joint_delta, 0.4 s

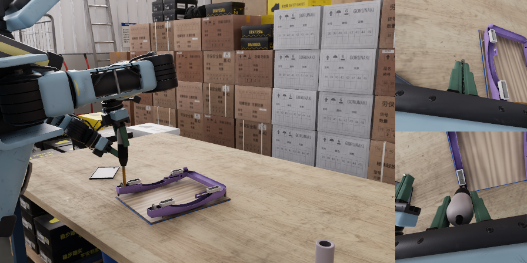R joints 119 11 -99 103 83 -84 102, 450 12 201, 20 -3 -98, -16 -99 0, 35. L joints 97 51 -107 117 10 -40 -86, 533 148 98, 69 -40 -60, -33 -91 23, 2. Torso joints 440. Base. Camera -234 -1089 514, 67 71 -22, 72 -69 -2

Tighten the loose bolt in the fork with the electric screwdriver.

R497499497500496503501465 L391461561506231446548499 B500500500
